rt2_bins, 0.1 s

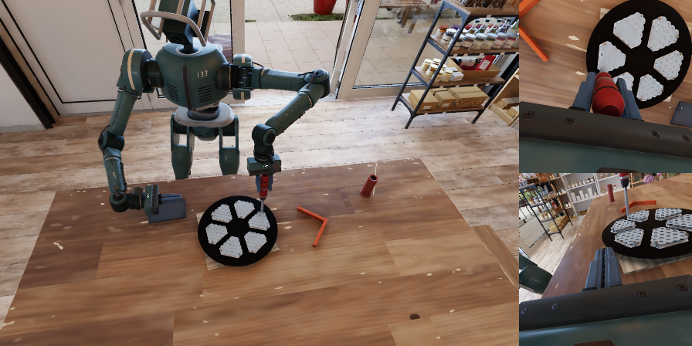R 472 -13 100, -23 96 -13, 97 23 0, 2. L 484 315 202, 26 6 -96, 23 -97 0, 30. Base. Camera 1100 282 983, -66 1 -75, -2 100 4

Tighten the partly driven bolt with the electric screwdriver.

0 128 128 128 128 128 128 255 128 128 128 128 128 128 255 128 128 128
